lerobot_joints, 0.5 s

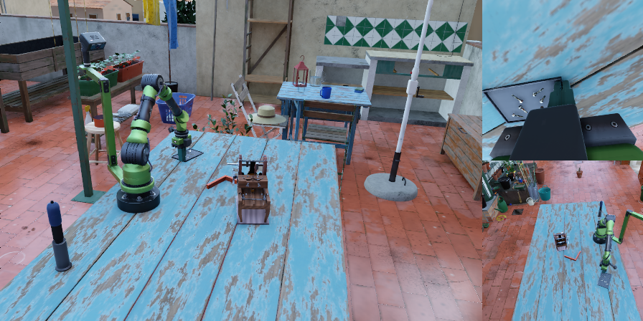R joints -47 38 -9 100 -3 48 89, 337 288 15, 1 2 -100, -93 -36 -1, 3. Camera -461 -1364 811, 53 75 -40, 83 -56 4
{"j1.pos": -47.4, "j2.pos": 38.0, "j3.pos": -9.2, "j4.pos": 100.3, "j5.pos": -3.4, "j6.pos": 48.3, "j7.pos": 89.3, "grip.pos": 3}

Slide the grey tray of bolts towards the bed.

{"j1.pos": -44.4, "j2.pos": 33.3, "j3.pos": -10.0, "j4.pos": 109.8, "j5.pos": -2.3, "j6.pos": 43.6, "j7.pos": 87.2, "grip.pos": 0}
